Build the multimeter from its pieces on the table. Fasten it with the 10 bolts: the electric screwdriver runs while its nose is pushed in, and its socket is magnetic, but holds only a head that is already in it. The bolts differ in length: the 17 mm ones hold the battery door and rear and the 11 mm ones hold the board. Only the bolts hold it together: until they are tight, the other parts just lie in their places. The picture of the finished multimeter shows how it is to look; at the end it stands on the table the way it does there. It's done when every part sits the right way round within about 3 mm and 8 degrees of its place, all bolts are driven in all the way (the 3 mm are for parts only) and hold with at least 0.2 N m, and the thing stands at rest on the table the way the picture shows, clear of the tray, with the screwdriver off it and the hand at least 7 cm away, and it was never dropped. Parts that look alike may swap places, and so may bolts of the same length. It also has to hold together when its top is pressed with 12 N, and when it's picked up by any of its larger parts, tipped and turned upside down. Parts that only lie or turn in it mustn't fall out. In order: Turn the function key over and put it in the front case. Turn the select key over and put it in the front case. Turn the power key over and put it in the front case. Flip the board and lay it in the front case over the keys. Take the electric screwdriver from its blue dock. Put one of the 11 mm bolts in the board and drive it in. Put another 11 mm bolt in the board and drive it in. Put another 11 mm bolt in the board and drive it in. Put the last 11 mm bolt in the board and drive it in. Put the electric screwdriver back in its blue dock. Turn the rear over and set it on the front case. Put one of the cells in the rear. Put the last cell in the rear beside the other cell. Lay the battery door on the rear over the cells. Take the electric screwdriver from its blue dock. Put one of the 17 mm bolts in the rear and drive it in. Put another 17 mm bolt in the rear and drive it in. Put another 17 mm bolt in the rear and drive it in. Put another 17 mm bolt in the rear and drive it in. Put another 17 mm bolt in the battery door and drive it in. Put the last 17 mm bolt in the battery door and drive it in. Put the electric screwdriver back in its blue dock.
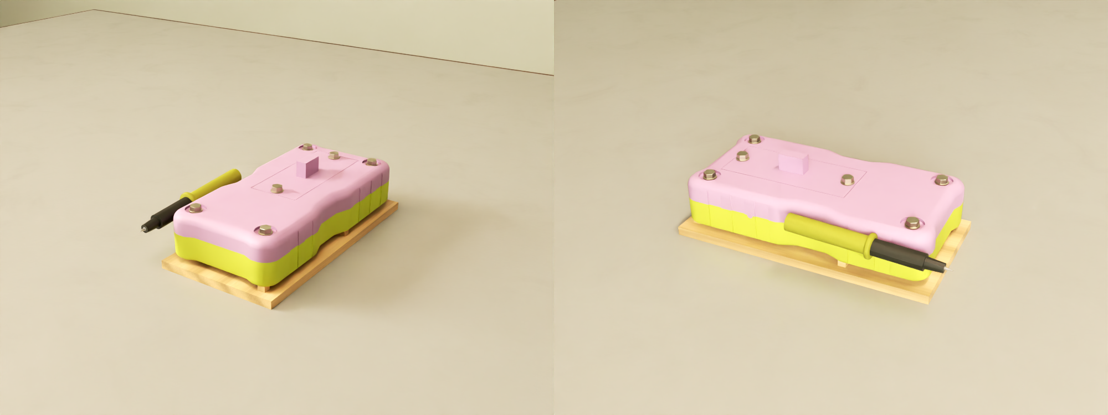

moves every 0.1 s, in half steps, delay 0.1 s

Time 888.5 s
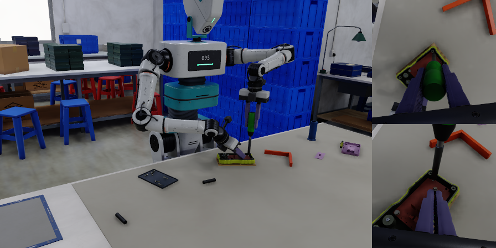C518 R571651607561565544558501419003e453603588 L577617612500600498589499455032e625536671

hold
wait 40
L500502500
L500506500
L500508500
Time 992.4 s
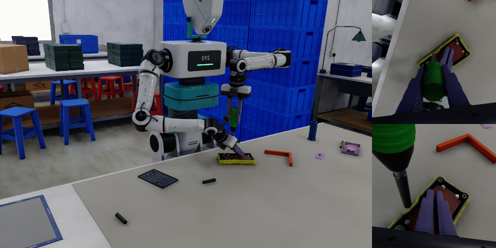C518 R570651613562565544558500419004e453604589 L555614615500600499590500457032e617542659

L490514491
L498512494
L499508498
L500504500
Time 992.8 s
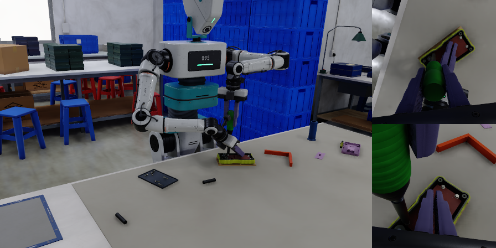C518 R570651613562565544558500419004e453604589 L552617613500600499591500458032e615544656

hold
hold
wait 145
L500500500
L499504498
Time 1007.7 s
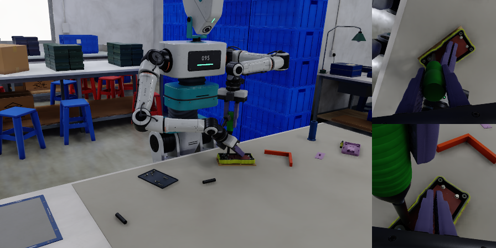C518 R570651613562565544558500419004e453604589 L552617613500600499591500457032e615544656

L501506497
L502504499
L500504500
L500504500
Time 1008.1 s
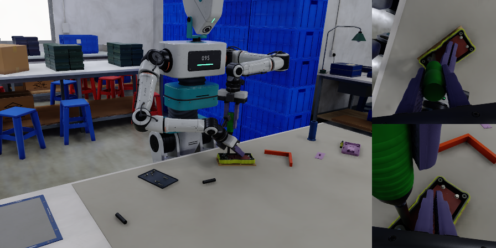C518 R570651613562565544558500419004e453604589 L552619613500600499591500457032e615545656

L500504500
hold
L500504500
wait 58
L500506500
L500508500
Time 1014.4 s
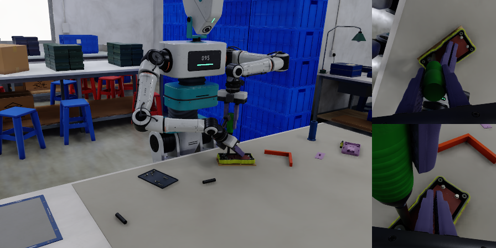C518 R570651613562565544558500419004e453604589 L552619613500600498590499457032e615545656

L500510500
hold
L502506499
L502506499
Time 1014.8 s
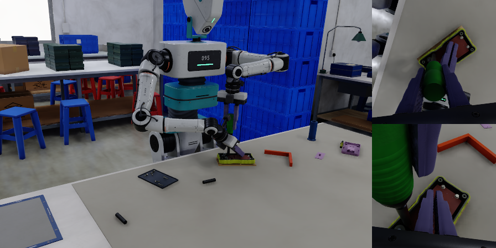C518 R570651613562565544558500419004e453604589 L552620613500600498590499457032e615546656

L500508500
L500510500
hold
hold
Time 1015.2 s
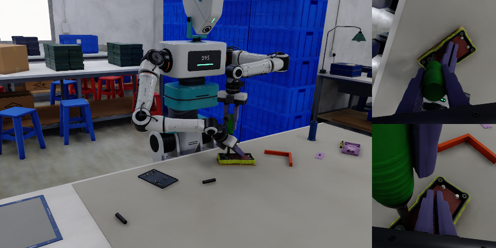C518 R570651613562565544558500419004e453604589 L552621613500600499591499459032e615546656

hold
hold
hold
hold
L500508500e501522502
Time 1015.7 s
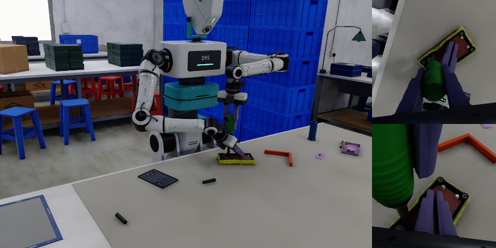C518 R570651613562565544558500419004e453604589 L552621613500600499591499458032e615546656

L500510500
hold
L502510499
L502510499
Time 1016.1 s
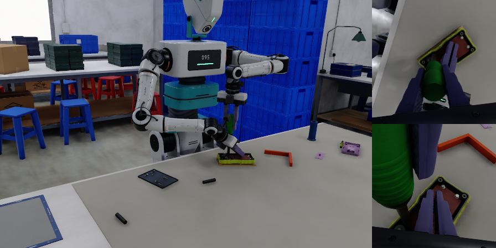C518 R570651613562565544558500419004e453603589 L552621613500600499591499457032e615548656

L502512499
hold
hold
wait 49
L500508500
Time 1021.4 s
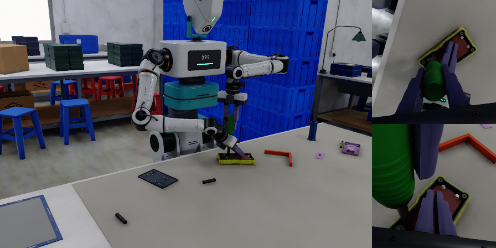C518 R570651614562565544558500419004e453603589 L552621613500600499590500457032e615548656

L500504500
L500498500
L500492500
L500488500
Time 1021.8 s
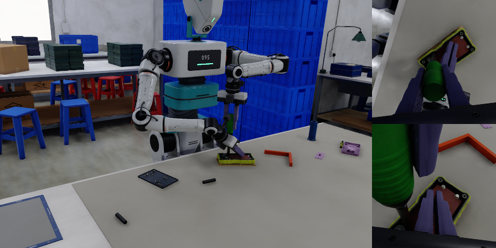C518 R570651613562565544558500419004e453604589 L552620613500600499590499457032e615548656

L500480500
L503474503
L509476507
L516476513
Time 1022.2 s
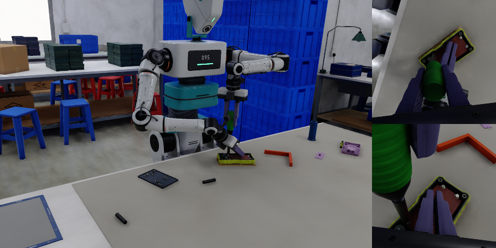C518 R570651613562565544558500419004e453603589 L553616613500600498590500457032e615546657

L520474518
L520474518
L516480513
L510488509
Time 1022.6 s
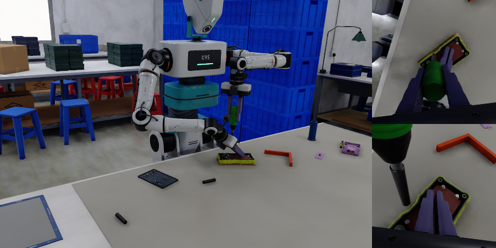C518 R570651613562565544558500419004e453603589 L557611617500600498590500457032e619543661

hold
hold
hold
hold
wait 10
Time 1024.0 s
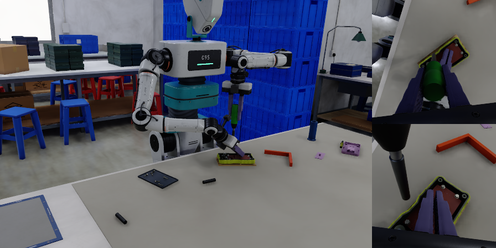C518 R570651613562565544558500419004e453603589 L557610618500600499590500457032e620543662

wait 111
R497500499 L514498508500502500500
R497490499499500503540 L533496520500504500500
R488476496498500505540 L556490535500506500500
R472468489493500509540 L575486547500508500500
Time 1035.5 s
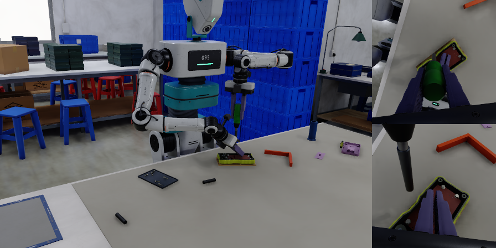C518 R570649613561566544558501419004e453603589 L562609620500600498590500456032e622543666

R447474479487500518540 L586486553500510500500
R424486468484500525540 L587486555502510499500
R410494463481500529536 L587486555502510499500
R404496459480500531500 L586486553502512499500
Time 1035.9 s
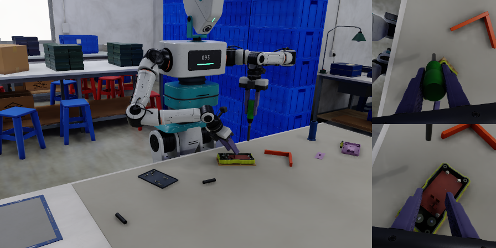C518 R557644608550579536558501418044e448597584 L581607632499600498586500449032e632543686

R404494459480500531500 L586486553502512499500e512494602
R403494463480498531500e475466479 L587486555501510497500
R403492463478498534500 L586482553499510498500
R402490462478500534500 L589482555500510500500
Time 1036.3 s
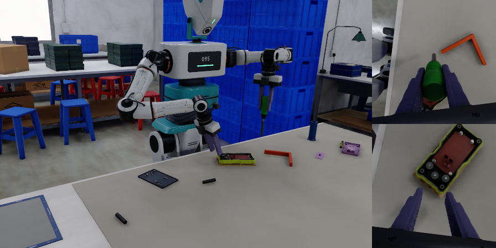C518 R536643600530593522558501418055e440590578 L600603644499600498581499442032e636542710

R403494463480500533500 L589488555502510499500
R403492463480498531500 L587486551502510499500
R415492467483498528500 L586484553501510497500
R437492474487500522500 L586484553501510497500
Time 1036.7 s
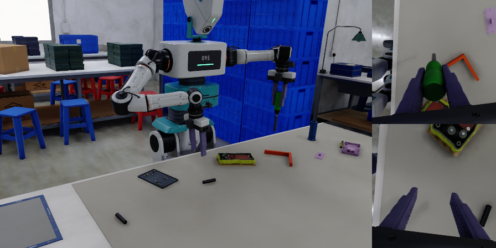C518 R515641592508599507557501418064e435582576 L619601656499600498577500436032e633543729

R464496484492500514500 L586486553501510497500
R485500495 L587486551500510500500
L585486551500512500500
L586486553501512497500
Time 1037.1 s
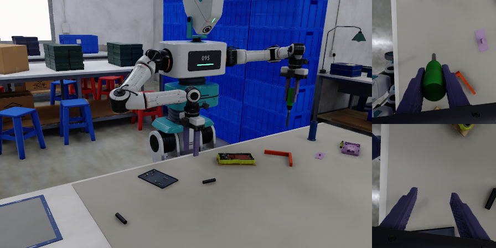C518 R508641589500600503557502418064e433579576 L639598667498600498571500430032e629544741

L586484553501510497500
L585484551502510499500
L586486553502510499500
L586486553499510498500
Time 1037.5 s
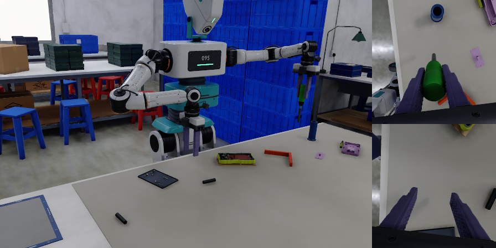C518 R508641589500600503557502418064e433579576 L657595679498600499565500424032e627545745

L588486553499512498500
L589486550501512497500
L576490538501508497500
L558494523501506497500
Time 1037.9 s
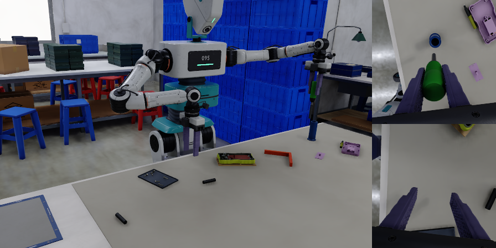C518 R509641589500600503557502418064e433579576 L677592691498600498559500419032e628545744

L536496510
L513498501
hold
hold
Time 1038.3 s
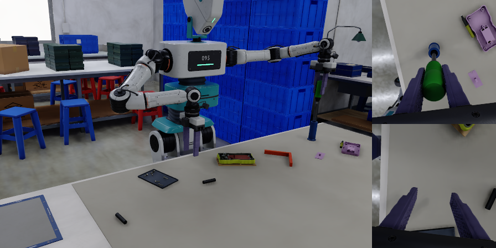C518 R509641589500600503557502418064e433579576 L683592693499600499557500418032e629544741

hold
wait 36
L500500500
L500508500
L500520500
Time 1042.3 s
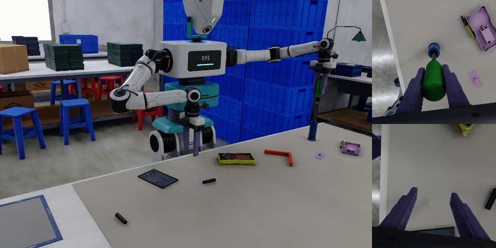C518 R509641589500600503557502418064e433579575 L683592693499600499557500418032e629544741

L500532500
L500544500
L500556500
L499564503
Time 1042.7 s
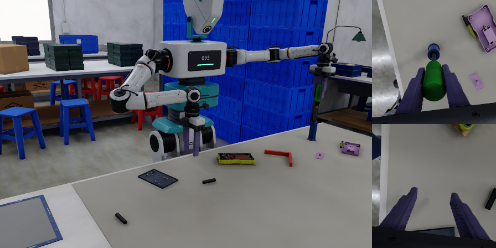C518 R509641589500600503557502418064e433579575 L683599693499600499557500418032e629545742

L499566503
L498560501
L500546500
L501532502
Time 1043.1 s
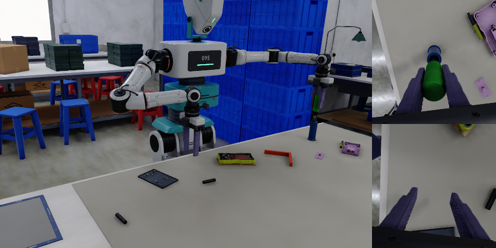C518 R509641589500600503557502418064e433579576 L683614693499600499557500418032e628547744

L500522500
L500518500
L498516501
L498514501
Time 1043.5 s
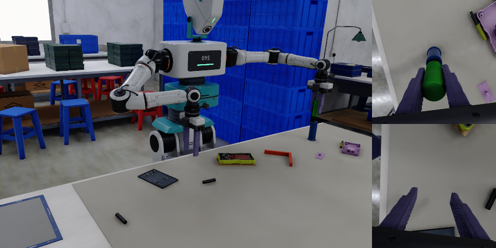C518 R509641589500600503557502418064e433579576 L683620693499600499557500418032e628548743

L500512500
L502512499
L500508500
L500504500
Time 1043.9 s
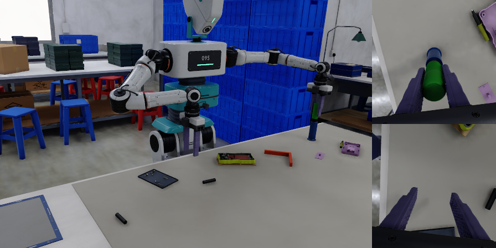C518 R509641589500600503557502418064e433579576 L683624693499600499557499418032e628548743

hold
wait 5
L500502500500500500532
hold
hold
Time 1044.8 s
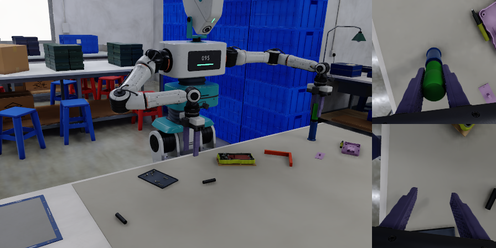C518 R508641589500600503557502418064e433579575 L683624693499600498557499418032e628548743

hold
hold
hold
L500498500
L500486500
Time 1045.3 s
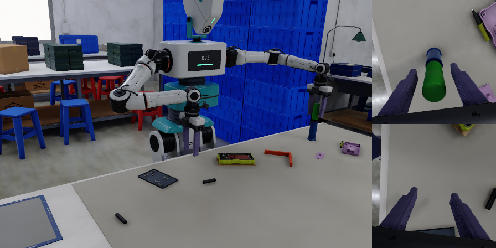C518 R509641589500600503557502418064e433579575 L683624693499600499557499418064e628548743

L500470500
L498452501
L498438501
L500430500
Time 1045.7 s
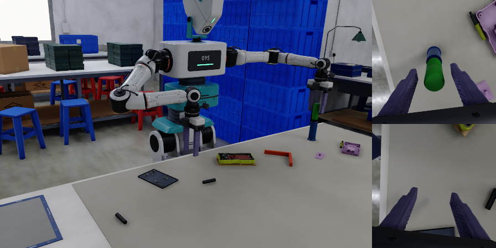C518 R509641589500600503557502418064e433579575 L683616693499600498557499418064e628548744

L500432500
L500446500
L500460500
L500478500
